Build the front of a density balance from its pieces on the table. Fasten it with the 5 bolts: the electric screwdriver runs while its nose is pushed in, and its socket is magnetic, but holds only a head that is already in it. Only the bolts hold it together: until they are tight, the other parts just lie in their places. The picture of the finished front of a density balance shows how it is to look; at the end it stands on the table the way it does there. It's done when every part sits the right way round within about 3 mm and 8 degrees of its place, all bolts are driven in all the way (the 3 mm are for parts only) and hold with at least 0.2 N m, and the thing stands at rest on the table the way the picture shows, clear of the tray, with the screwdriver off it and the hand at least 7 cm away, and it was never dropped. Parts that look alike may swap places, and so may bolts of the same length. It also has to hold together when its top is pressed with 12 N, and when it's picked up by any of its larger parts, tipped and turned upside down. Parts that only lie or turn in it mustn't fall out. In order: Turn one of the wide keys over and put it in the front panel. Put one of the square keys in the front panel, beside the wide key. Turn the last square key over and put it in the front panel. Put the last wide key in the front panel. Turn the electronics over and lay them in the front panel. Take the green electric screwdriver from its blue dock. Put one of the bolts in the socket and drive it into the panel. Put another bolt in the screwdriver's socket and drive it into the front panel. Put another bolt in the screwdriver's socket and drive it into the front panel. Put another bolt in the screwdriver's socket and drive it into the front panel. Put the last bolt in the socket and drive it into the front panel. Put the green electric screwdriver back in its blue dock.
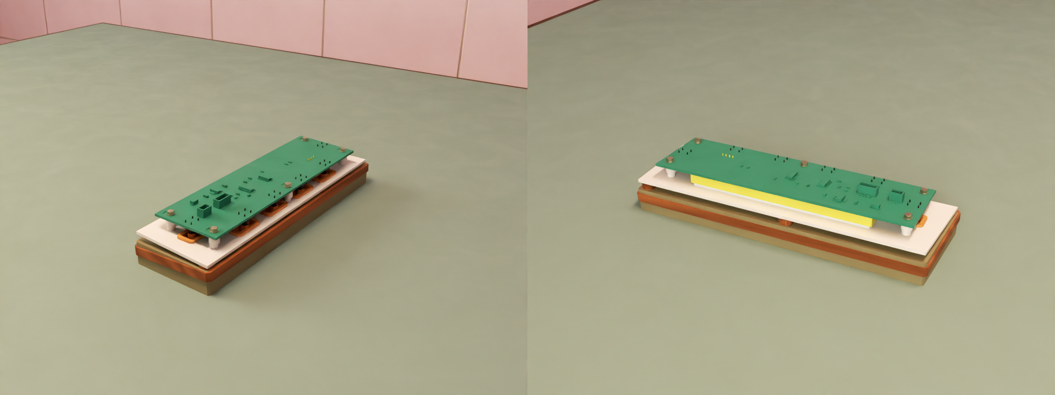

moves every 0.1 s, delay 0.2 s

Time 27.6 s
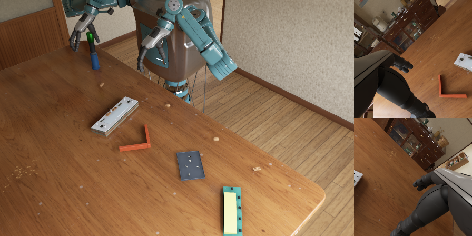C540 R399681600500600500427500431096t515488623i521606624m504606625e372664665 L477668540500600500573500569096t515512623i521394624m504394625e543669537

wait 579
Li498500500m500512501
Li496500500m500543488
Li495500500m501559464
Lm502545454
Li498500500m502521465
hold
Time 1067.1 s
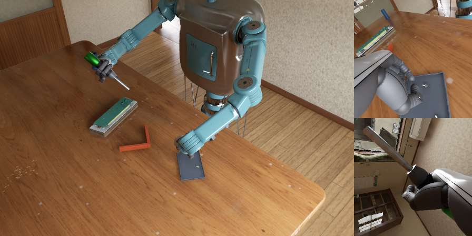C540 R422682531463517409554424464000t535564603i520538567m505537566e438703652 L511751498520597514559500419002t518465606i518440608m506457574e565679507

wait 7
Ri501510490m501508492
hold
hold
hold
hold
Rm500508492
hold
hold
hold
hold
hold
Rm499507491
hold
hold
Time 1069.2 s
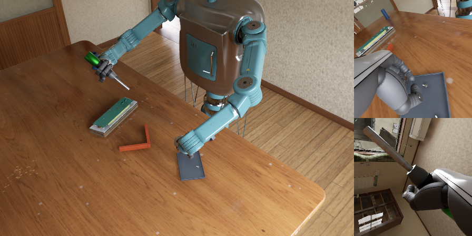C540 R422682531463517409554424464000t535564603i520538567m506538567e438703653 L511751498520597514559500419002t518465606i518440608m506457574e565679507

hold
hold
hold
Rm501508492
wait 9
Rm500508492
hold
hold
Ri502509490
L501503502500501500500
L503507504
L505510506500501500500
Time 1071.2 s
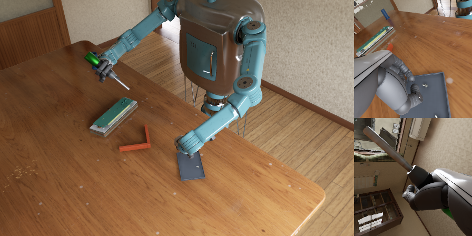C540 R422682531463517409554424464000t535564603i520538567m506538567e438703652 L511751498520597514559500419002t518465606i518440608m506457574e565679507

L505511506e503502500
L503511505
Ri501509489 L501508503500501500500
L501507501
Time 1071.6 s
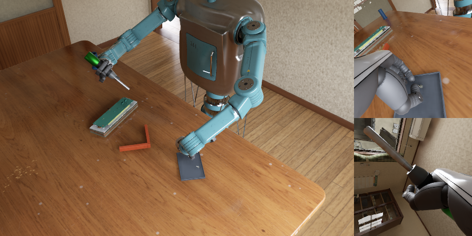C540 R422682531463517409554424464000t535564603i520538567m506537567e438703653 L512755500520597514557500418002t518465606i518440608m506457574e566680508

L500506500
L500504500
hold
hold
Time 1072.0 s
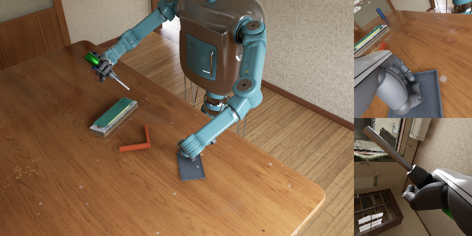C540 R422682531463517409554424464000t535564603i520538567m506537567e438703652 L513759501520597514557500418002t518465606i518440608m506457574e565682508

hold
hold
hold
Li500500499
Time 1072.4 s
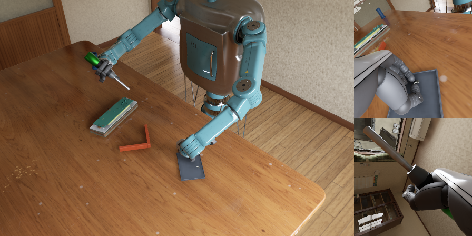C540 R422682531463517409554424464000t535564603i520538567m506537567e438703652 L512759501520597514557500418002t518466606i518441607m506457574e565682508

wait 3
Ri501510490 L500502500i500500501
hold
hold
L501503499
hold
hold
Li499499501
hold
hold
Rm499508492 Lt500496500i501504500
L500502500
Li501505500
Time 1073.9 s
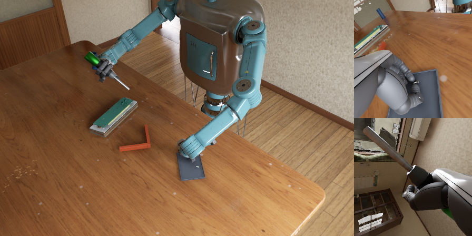C540 R422682531463517409554424464000t535564603i520538567m506538567e438703652 L512759501520597514557501418002t518466606i518441608m506457574e565682509

Rm500508492 Lt500498500i500505500
Li500505500
Lt500503500i500502500
Rm501508492 Lt500500499i500502499m500500499
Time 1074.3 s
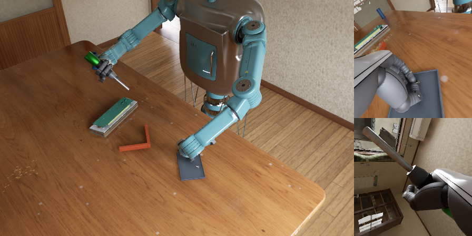C540 R422682531463517409554424464000t535564603i520538567m505538567e438703652 L512759501520597514557500418000t518462606i519445608m506457574e565682509

L501502500t500497498i501504498m500500497
hold
L500502500m500500497
Lm500500497
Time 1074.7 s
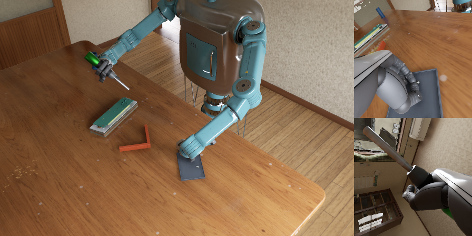C540 R422682531463517409554424464000t535564603i520538567m505538567e438703652 L512759501520597514557500418000t518462605i519448607m506457573e565682509

Lm500500497
Lm500500497
Lm500500497
Lm500500497
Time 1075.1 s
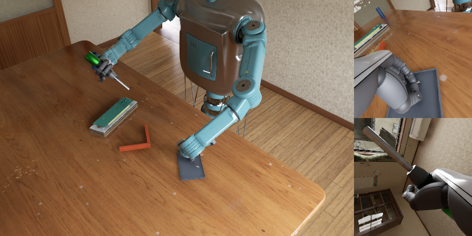C540 R422682531463517409554424464000t535564603i520538567m506538567e438703652 L512759501520597514557500418000t518462605i520449607m506457569e564682509

Lm500500497
Lm500500497
Lm500499498e510547516
Ri502509490 Lm500499498
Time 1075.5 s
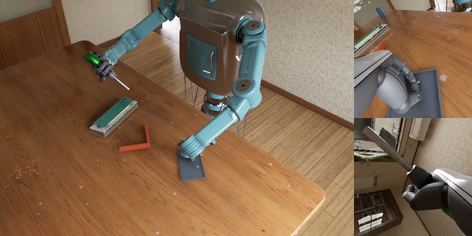C540 R422682531463517409554424464000t535564603i520538567m506538567e438703652 L512759501520597514557500418000t518462605i520449607m506457565e565682509

L504503497i500501499m500499499
Lm500499499
hold
Lt501497499
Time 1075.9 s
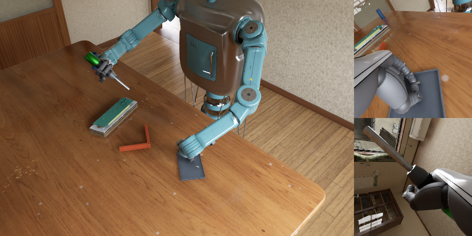C540 R422682531463517409554424464000t535564603i520538567m506538567e438703652 L512759501520597514557501418000t518462605i520449607m506455563e566693512

hold
hold
hold
hold
Ri501509490
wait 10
R500500500501500499500
R500499500 L502500499
Rm499508492 L502497499
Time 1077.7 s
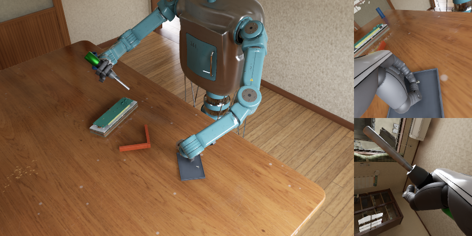C540 R422682531463517409554424464000t535564603i520538567m506538567e438703652 L512759501520597514557500418000t518461605i519449607m506455563e567694513

R500498499 L501491500500499500500
R500498499500500499500 L499486502499498501500
Rm500508492 L496484504498495501500
L494484505497491501500
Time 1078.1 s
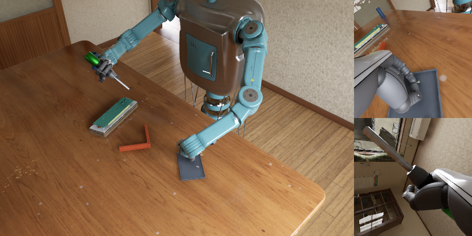C540 R422682530463518409553424463000t535564603i520538567m505538567e438703653 L513758501520597514557500418000t518461605i519449607m506455563e568693512

L492486507496487502500
L490489508495484502500
Rm501508492 L489489509495482502500
L489489510496481503500
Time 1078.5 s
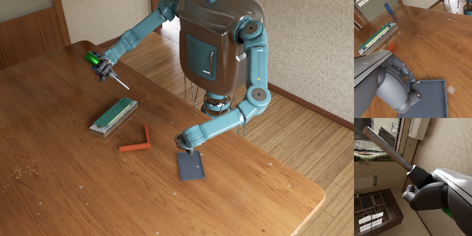C540 R422681530463518409552423464000t535564603i520538567m505538567e438703652 L510751503517598511567497426000t518461605i519449607m506455563e576692510

L490490510496481503500
L491491509496482503500
L491491508497482503500
L490490508498481504500e514493499
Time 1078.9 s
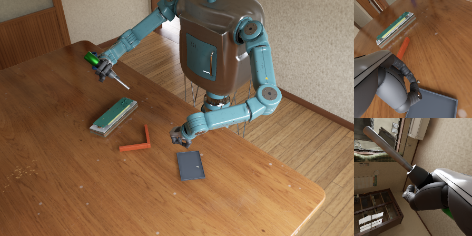C540 R422681530463518409553423464000t535564603i520538567m506538567e438703652 L505747507511599508585495447000t518461605i519449607m506455563e585690510

L489490508498481504500
L489490509498481504500
Ri501509490 L489490509499481503500
L489490510499481504500
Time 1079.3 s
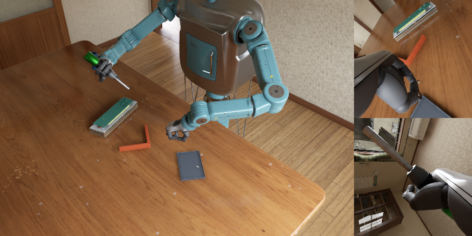C540 R422681530463518409553423464000t535564603i520538567m506538567e438703652 L500743510504600506596497472000t518461605i519449607m506455563e590688510

L490491509500481504500
L490492508501481505500t501496499i501503499
Rm500508492 L491492507501482505500
L491492508501482506500
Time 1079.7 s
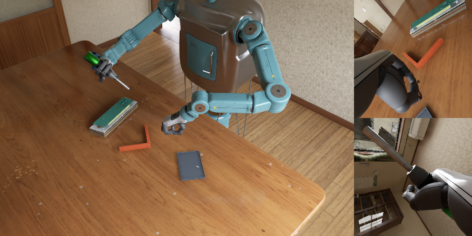C540 R422681530463518409553423464000t535564603i520538567m506538567e438703652 L495739514498600504600502500000t518461605i519449607m506455563e592688510

L491491508502482506500i500504498
L491491509503482506500
L490490509504482506500
L490491510505482507500
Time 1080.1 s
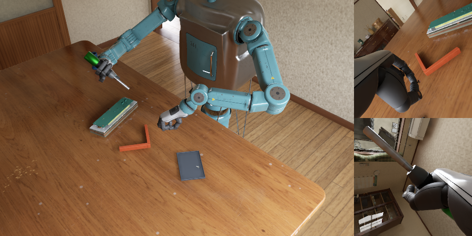C540 R422681530463518409553423464000t535564603i520538567m505538567e438703652 L491735517488599504596510527000t518461606i520449608m506455563e592692511

L490490509505482507500
L490491510505483507500
L490491509506484508500
L490492508507485509500
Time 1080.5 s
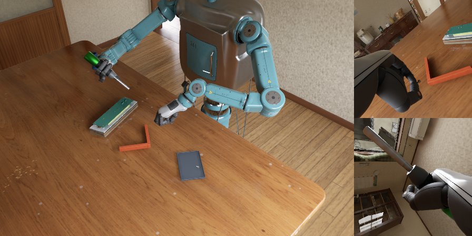C540 R422681530463518409553423464000t535564603i520538567m505538567e438703652 L486731521477597506584516552000t518461606i519449608m506455562e589697514

L491492508508485509500
L492492508508485509500e490513508
L493493508508486509500
L493494507509487509500
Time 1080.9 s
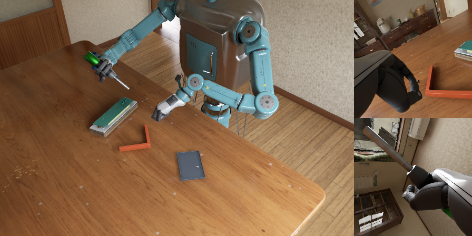C540 R422681530463518409553423464000t535564603i520538567m505538567e438703652 L481727524463593509567519571000t518461606i519449608m506455562e584704518

L494494506510487510500
L494495506510487510500
L494495506511488510500
L494495506511489511500
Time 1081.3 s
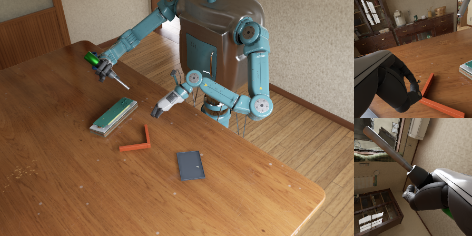C540 R422681530463518409553423464000t535564603i520538567m505538567e438703652 L477723527448585512548517586000t518461606i519449608m506455562e581710522

L494495506511490511500
L494494506511491511500
L494495506510492510500e497509512
L495496504508493508500
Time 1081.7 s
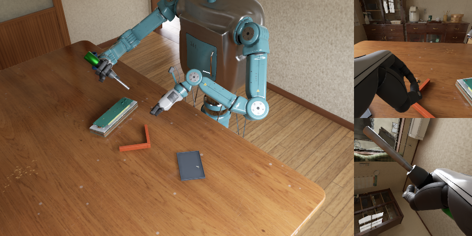C540 R422681530463518409553423464000t535564603i520538567m505538567e438703652 L474721530434573515531508595000t518461606i519449608m506455562e579717528

L497498502
L499500501502499501500
hold
hold
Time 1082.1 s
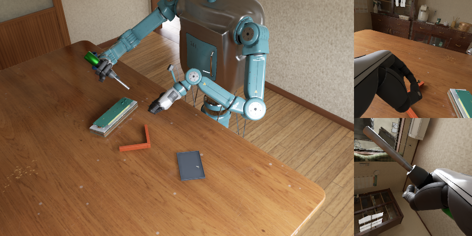C540 R422681530463518409553423464000t535564603i520538567m505538567e438703652 L472719532424563516521500598000t518461606i519449608m506455562e578720532

hold
hold
hold
Lt500496498
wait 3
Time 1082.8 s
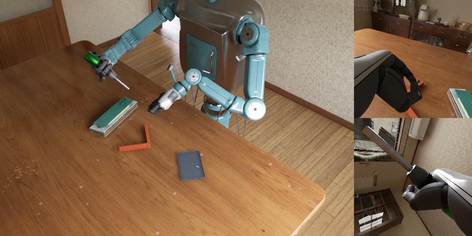C540 R422681530463518409553423464000t535564603i520538567m505538567e438703652 L472719532424563517521500598000t518461606i519449608m506455562e578720532

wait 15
Rm499508492
R502501500 L500499500499500499500t500496497
R511508501 L501499500498498497500
R521516501m500508492 L501499500496496495500
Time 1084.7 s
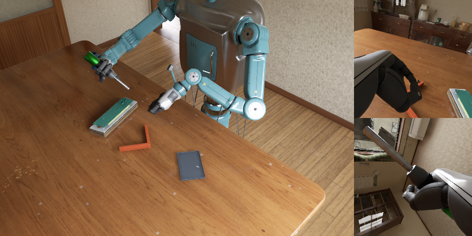C540 R422681530463518409553423464000t535564603i520538567m505538567e438703652 L472719532424563517521500598000t518461606i519449608m506455562e578720532

R529523501 L501498501495494493500
R532525501501500500500m501508492 L502497501494493491500
R530524499 L502498501494493490500
R524520498 L501498501493493490500
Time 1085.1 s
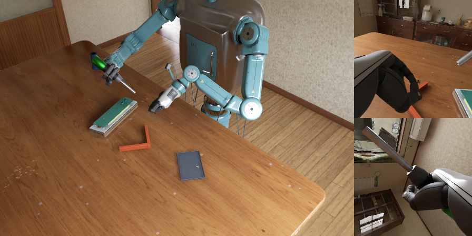C540 R430688531463518409553423464000t535564603i520538567m505538567e443709653 L472719531428569510516503599000t518461606i519449608m506455562e574720533

R517514498 L500499501494494491500
R511508498 L500499501495495493500
R505503499 L500499500497497496500
R502501499
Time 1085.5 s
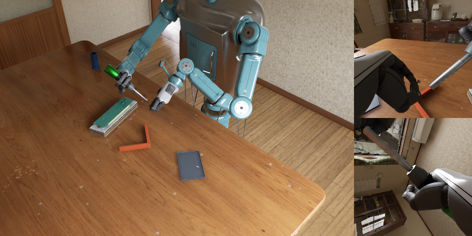C540 R440697530463518409552423463000t535564603i520538567m505538567e451717653 L473718531438579496507511599000t518461606i519449608m506455562e564719534

hold
hold
hold
hold
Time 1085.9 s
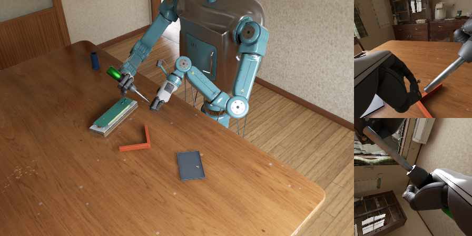C540 R441698530463518409553423464000t535564603i520538567m505538567e452718653 L473718531441581493505513599000t518461606i519449608m506455562e562719535

hold
hold
Ri502509490
hold
hold
hold
hold
hold
hold
hold
hold
hold
hold
Ri501509490
hold
hold
hold
hold
hold
hold
hold
hold
hold
hold
hold
hold
hold
hold
Ri501510490
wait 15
Ri501509490
hold
hold
hold
hold
hold
hold
hold
L501500503499498499500
L502501509496495498500
L502502513494492497500e484500508
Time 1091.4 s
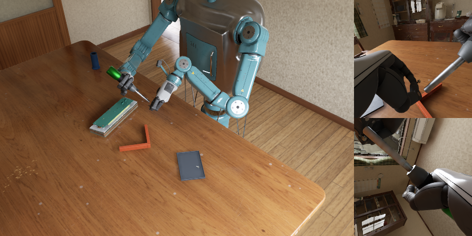C540 R441698530463518409553423463000t535564603i520538567m505538567e452718653 L473718531441581493505513599000t518461606i519449608m506455562e562719535

L502503514493492497500
Ri502509490 L502502511494493498500e487505515
L501500507496495498500e492507516
L500499504
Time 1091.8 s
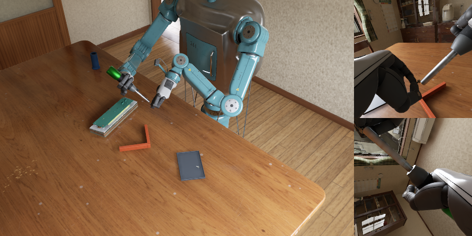C540 R441697530463518409553423463000t535564603i520538567m505538567e452718653 L474719535445582481497520598000t518461606i519449608m506455562e556719538

hold
hold
hold
hold
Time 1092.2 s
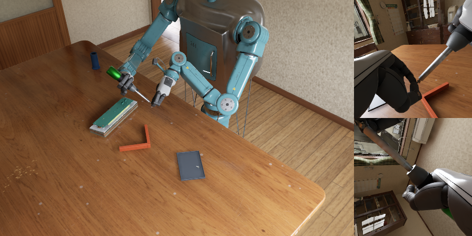C540 R441698530463518409553423463000t535564603i520538567m506538567e452718653 L474719537448582476493524597000t518461606i519449608m506455562e554720542

hold
Ri501509490
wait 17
Rm499508492
L499499500500499499500
L498498500499499499500
Rm500508492 L498497500
hold
hold
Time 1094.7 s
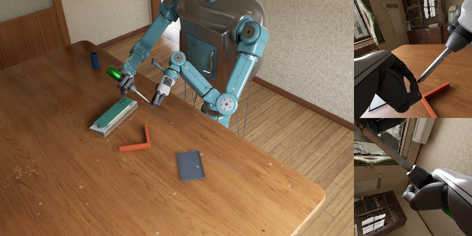C540 R441698530463518409553423463000t535564603i520538567m505538567e452718653 L474719537449582475492524597000t518461606i519449608m506455562e553720542

Rm501508492
L499500500
hold
L499500500
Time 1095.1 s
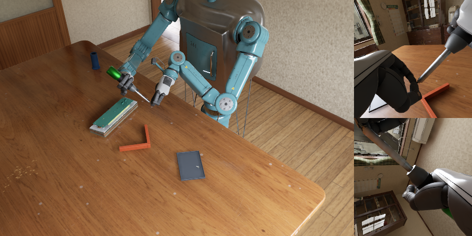C540 R441697530463518409553423464000t535564603i520538567m505538567e452718653 L474718537449582475492525597000t518461606i519449608m506455562e552720542

hold
L500500501
L501499501
hold
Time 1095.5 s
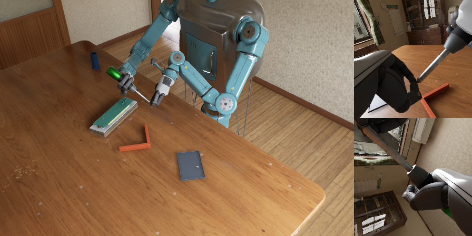C540 R441697530463518409552423463000t535564603i520538567m506538567e452718653 L473718537449582475492525597000t518461606i519449608m506455562e552720542

L501498501
L501498500
L500499499t501495498
hold
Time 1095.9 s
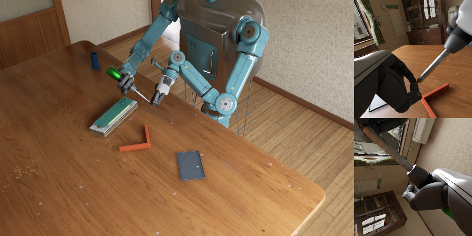C540 R441698530463518409552423463000t535564603i520538567m506538567e452718653 L474718537449582475492525597000t518461606i519449607m506455562e552720542

L499500499
L499500499t501495497
L499500500
L500499501
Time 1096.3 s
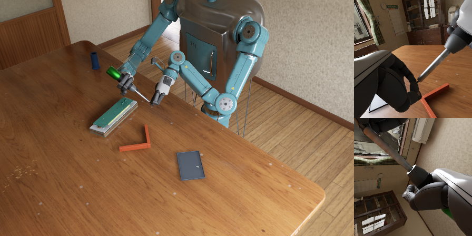C540 R441697530463518409552423463000t535564603i520538567m506538567e452718653 L473718537449582475492525597000t518460606i519449607m506455562e552720542

L500498501
L499498501
Ri501509489
hold
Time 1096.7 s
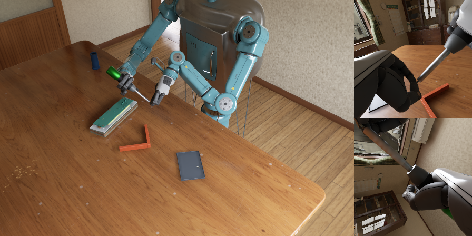C540 R441697530463518409552423463000t535564603i520538567m506538567e452718653 L473718537449582475492525597000t518460606i519449607m506455562e552720542

Li500503499
L500500500
L501501500
L503502499
L505504499
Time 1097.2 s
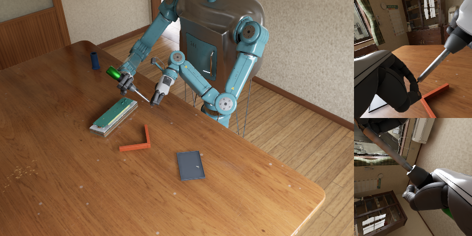C540 R441697530463519409552423463000t535564603i520538567m506538566e452718653 L473718537449582475492525597000t518460606i519449608m506455562e552720542

L506505499
Rm500508492 L506506499t500496498i501503498m500500501
L504504499
hold
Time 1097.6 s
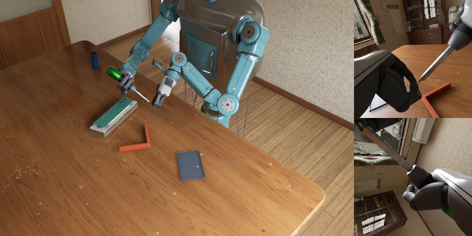C540 R442698530463518409552423463000t535564603i520538567m506538566e452718653 L475720537449582475492525597000t518460606i519450607m506455562e554721542

hold
Lt500496498m500500499
hold
Ri501509490
hold
L500500500
hold
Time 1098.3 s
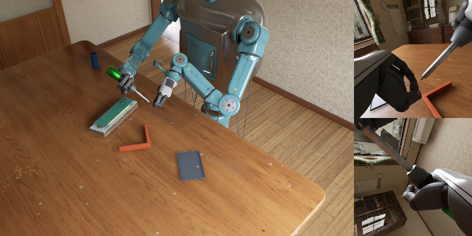C540 R441698530463518409553423463000t535564603i520538567m505538566e452718653 L476720536449582475492525597000t518460606i520450607m506455562e555721542

hold
hold
hold
hold
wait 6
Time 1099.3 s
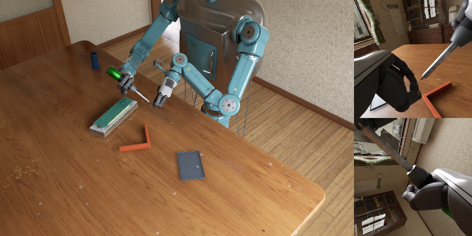C540 R441698530463518409553423463000t535564603i520538567m505538566e452718653 L476720536449582475492525597000t518460606i520450607m506455562e555721542

hold
hold
hold
hold
hold
hold
Ri502510490
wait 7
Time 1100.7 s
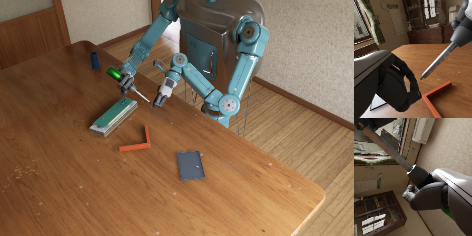C540 R441698530463518409553423463000t535564603i520538567m505538567e452718653 L476720536449582475492525597000t518460606i520450607m506455562e555721542

hold
hold
hold
hold
hold
hold
hold
Ri501510490
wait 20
Ri501509490
hold
hold
hold
R500499501
R497498505501500502500 L505502502500502498500e504504502
R493497511502501505500 L511504505500506496500e512508505
